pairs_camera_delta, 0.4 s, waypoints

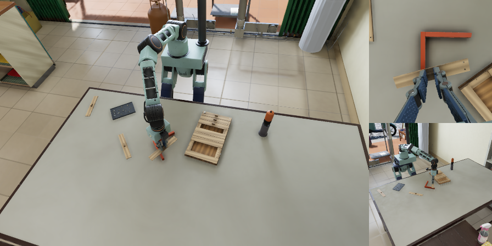R -113 115 1103, 3 56 83, 72 -59 37, 17. Base. Camera 1025, -8 -60 -80

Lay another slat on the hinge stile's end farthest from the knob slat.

position x=+84 y=-4 z=-6 rotation rx=+1.9 ry=+15.4 rz=+20.2 grip=-6 | base forward=+0 left=+0 turn_left=+0.0
